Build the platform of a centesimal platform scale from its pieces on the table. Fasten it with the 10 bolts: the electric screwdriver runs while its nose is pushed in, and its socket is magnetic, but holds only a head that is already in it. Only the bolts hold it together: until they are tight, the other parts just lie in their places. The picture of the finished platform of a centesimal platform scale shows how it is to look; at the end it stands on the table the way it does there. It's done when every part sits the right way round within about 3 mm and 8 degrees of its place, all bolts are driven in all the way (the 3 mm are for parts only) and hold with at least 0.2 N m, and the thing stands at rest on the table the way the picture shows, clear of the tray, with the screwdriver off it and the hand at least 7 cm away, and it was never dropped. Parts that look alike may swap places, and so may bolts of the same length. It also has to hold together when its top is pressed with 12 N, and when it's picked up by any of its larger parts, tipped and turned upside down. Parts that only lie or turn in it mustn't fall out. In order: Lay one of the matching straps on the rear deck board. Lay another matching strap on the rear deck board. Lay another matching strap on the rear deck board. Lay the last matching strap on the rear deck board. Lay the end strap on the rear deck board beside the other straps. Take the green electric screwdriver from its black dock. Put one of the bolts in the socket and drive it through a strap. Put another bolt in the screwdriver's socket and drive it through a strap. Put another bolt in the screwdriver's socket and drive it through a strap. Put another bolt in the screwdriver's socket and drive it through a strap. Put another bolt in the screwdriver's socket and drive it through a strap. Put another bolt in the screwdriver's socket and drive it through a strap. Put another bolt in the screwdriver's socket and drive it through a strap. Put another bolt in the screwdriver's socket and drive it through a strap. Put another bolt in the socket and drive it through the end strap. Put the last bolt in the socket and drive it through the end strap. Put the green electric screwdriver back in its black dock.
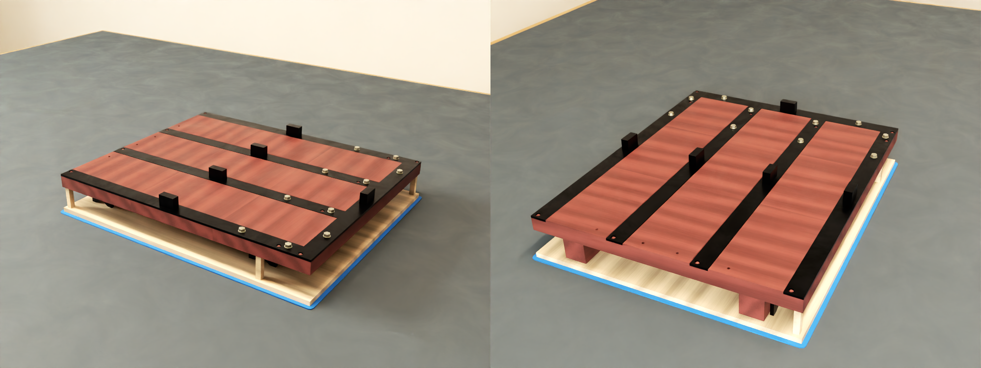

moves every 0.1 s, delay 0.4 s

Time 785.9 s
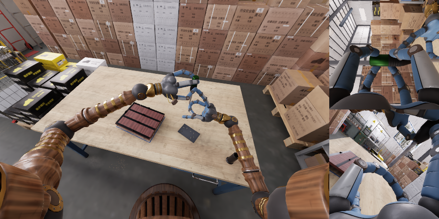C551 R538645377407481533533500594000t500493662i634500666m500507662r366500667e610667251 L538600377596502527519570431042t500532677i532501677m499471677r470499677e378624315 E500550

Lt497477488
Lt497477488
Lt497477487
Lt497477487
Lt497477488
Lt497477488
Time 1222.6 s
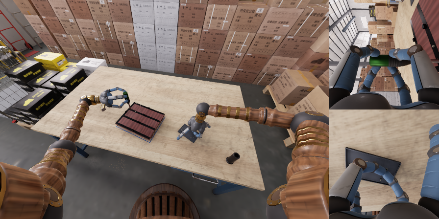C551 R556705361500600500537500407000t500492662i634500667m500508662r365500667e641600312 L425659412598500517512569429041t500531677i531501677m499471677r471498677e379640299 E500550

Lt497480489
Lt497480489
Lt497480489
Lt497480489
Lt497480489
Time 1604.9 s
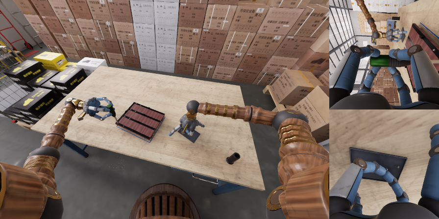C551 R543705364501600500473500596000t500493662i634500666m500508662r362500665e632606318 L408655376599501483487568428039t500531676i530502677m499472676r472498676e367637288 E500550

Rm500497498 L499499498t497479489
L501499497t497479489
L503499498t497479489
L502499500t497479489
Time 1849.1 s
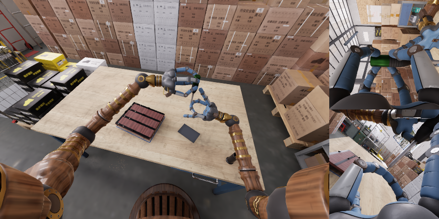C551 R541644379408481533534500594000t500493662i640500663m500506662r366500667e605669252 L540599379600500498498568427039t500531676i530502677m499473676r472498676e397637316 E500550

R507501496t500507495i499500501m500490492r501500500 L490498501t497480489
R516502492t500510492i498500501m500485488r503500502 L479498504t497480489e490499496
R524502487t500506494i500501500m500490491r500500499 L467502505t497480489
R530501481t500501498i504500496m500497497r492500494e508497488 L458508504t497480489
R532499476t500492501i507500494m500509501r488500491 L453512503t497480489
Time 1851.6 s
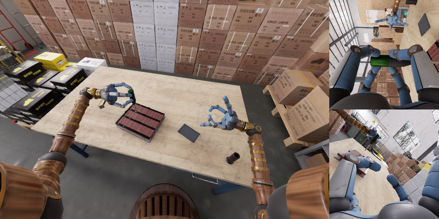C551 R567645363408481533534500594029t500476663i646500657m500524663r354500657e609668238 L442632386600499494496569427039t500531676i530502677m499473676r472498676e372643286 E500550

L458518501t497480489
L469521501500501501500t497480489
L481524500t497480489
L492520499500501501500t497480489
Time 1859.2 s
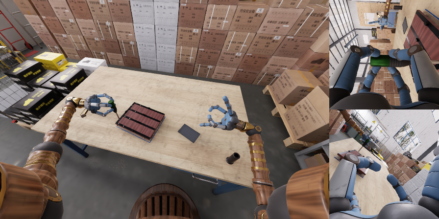C551 R567645363408481533534500594029t500476663i646500657m500524663r354500657e609668238 L408655386600500492494568427039t500531676i530502676m499473676r472498676e369635294 E500550

L501498496t497479489
L502498498t497480489
L502499501t497480489e499495506
L501499501t497480489
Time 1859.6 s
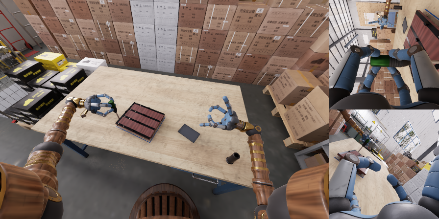C551 R567645363408481533534500594029t500476663i646500657m500524663r354500657e609668238 L407655387600500492494568427039t500531676i530502676m499473676r472498676e369635294 E500550

L499498498t497480489
L500498496t497480489
L502499498t497480489
L502499500t497480489
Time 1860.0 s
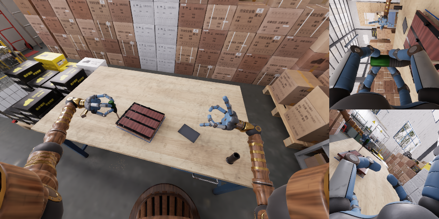C551 R567645363408481533534500594029t500476663i646500657m500524663r354500657e609668238 L408655387600500492494568427039t500531676i530502676m499473676r472498676e369634294 E500550

L500499501t497480489
L499498499t497480489
L500498496t497480489
L502498497t497480489
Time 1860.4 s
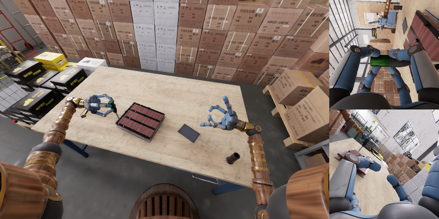C551 R567645363408481533534500594029t500476663i646500657m500524663r354500657e609668238 L408655386600500493495568427039t500530676i530502677m499473676r472498676e368635293 E500550

L503498501t497480489
L501499501t497480489
L498499499t497480489
L499499497t497480489
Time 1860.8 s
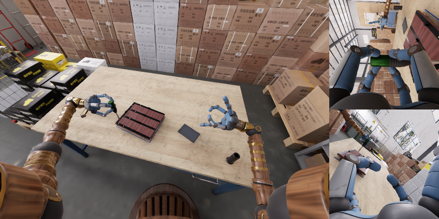C551 R567645363408481533534500594029t500476663i646500657m500524663r354500657e609668238 L408655386600500493495568427038t500530676i530503677m499473676r472497676e368635293 E500550

L502499497t497480489
L503500498t497480489
L501500499t497480489
L500501500t497480489
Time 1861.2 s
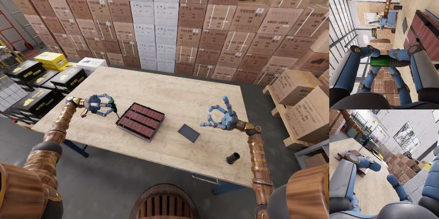C551 R567645363408481533534500594029t500476663i646500657m500524663r354500657e609668238 L407655387600500492495568427038t500531676i530502676m499473676r472498676e369634294 E500550

Lt497480489
Lt497480489
Lt497480489
Lt497480489
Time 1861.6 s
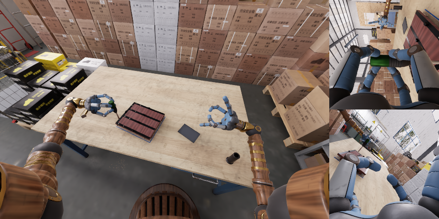C551 R567645363408481533534500594029t500476663i646500657m500524663r354500657e609668239 L408655386600500493495568427038t500530676i530502677m499473676r473497676e369635294 E500550

Lt497480489
Lt497480489
Lt497480489
Lt497480489
Lt497480489
Lt497480489
Lt497480489
Lt497480489
Lt497480489
Lt497480489
Lt497480489
Lt497480489
Lt497480489
Lt497480489
Lt497480489
Lt497480489
Lt497480489
Lt497480489
Lt497480489
Lt497480489
Lt497480489
Lt497480489
Lt497480489
Lt497480489
Lt497480489
Lt497480489
Lt497480489
Lt497480489
Lt497480489
Lt497480489
Lt497480489
Lt497480489
Lt497480489
Lt497480489
Lt497480489
Lt497480489
Lt497480489
Lt497480489
Lt497480489
Lt497480489
Lt497480489
Lt497480489
Lt497480489
Lt497480489
Lt497480489
Lt497480489
Lt497480489
Lt497480489
Lt497480489
Lt497480489
L500498499t497480489
L501496499t497480489
L501495499t497480489
L500494499t497480489
Lt497480489
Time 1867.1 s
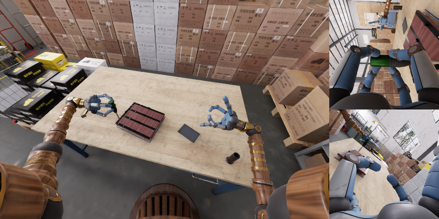C551 R567645363408481533534500594029t500476663i646500657m500524663r354500657e609668239 L408655387600500492495568427039t500530676i530502677m499473676r473497676e369635294 E500550

L501497498t497480489
Lt497480489
Lt497480489
Lt497480489
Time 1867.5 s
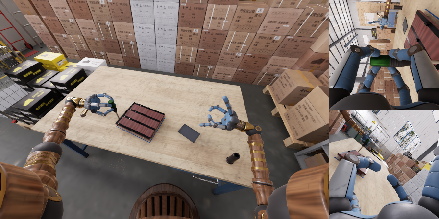C551 R567645363408481533534500594029t500476663i646500657m500524663r354500657e609668238 L408654387600500493494568427038t500531676i530502676m499473676r472498676e368634293 E500550

Lt497480489
Lt497480489
Lt497480489
Lt497480489
Lt497480489
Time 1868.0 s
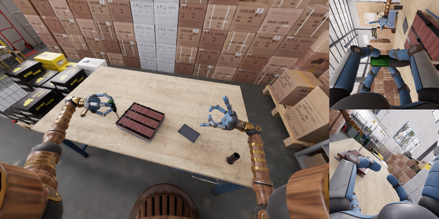C551 R567645363408481533534500594029t500476663i646500657m500524663r354500657e609668238 L408654386600500493494568427038t500531676i530502676m499473676r472498676e368635293 E500550

Lt497480489
Lt497480489
Lt497480489
Lt497480489
Lt497480489
Lt497480489
Lt497480489
Lt497480489
Lt497480489
Lt497480489
Lt497480489
Lt497480489
Lt497480489
Lt497480489
Lt497480489
Lt497480489
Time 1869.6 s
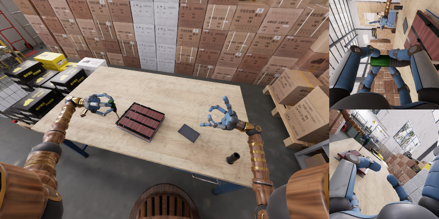C551 R567645363408481533534500594029t500476663i646500657m500524663r354500657e609668238 L408654386600500493494568427038t500531676i530502676m499473676r472498676e368635293 E500550

Lt497480489
Lt497480489
Lt497480489
Lt497480489
Lt497480489
Lt497480489
Lt497480489
Lt497480489
Lt497480489
Lt497480489
Lt497480489
Lt497480489
Lt497480489
Lt497480489
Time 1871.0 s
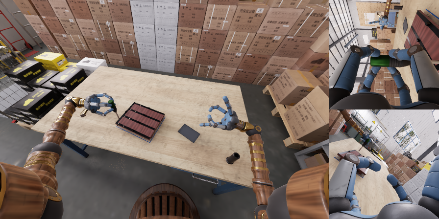C551 R567645363408481533534500594029t500476663i646500657m500524663r354500657e609668238 L408654386600500493494568427038t500531676i530502676m499473676r472498676e368635293 E500550

Lt497480489
Lt497480489
Lt497480489
Lt497480489
Lt497480489
Lt497480489
Lt497480489
Lt497480489
Lt497480489
Lt497480489
Lt497480489
Lt497480489
Lt497480489
Lt497480489
Lt497480489
Lt497480489
Lt497480489
Lt497480489
Lt497480489
Lt497480489
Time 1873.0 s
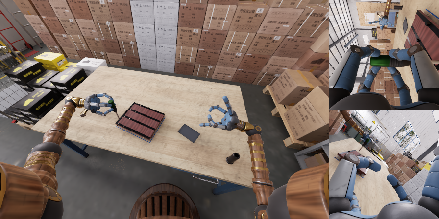C551 R567645363408481533534500594029t500476663i646500657m500524663r354500657e609668238 L408654386600500493494568427038t500531676i530502676m499473676r472498676e368635293 E500550

L501499499t497480489
L501501499t497480489
L501501499t497480489
L501500499t497480489
L501499498t497480489
L501499497t497480489
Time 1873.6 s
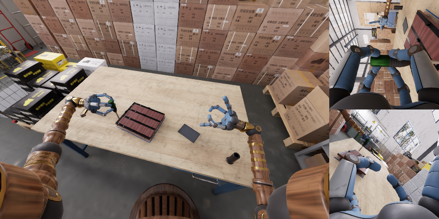C551 R567645363408481533534500594029t500476663i646500657m500524663r354500657e609668238 L408654386600500493494568427038t500531676i530502676m499473676r472498676e368635293 E500550

Lt497480489
L502499499t497480489
L501499500t497480489
L500499500t497480489
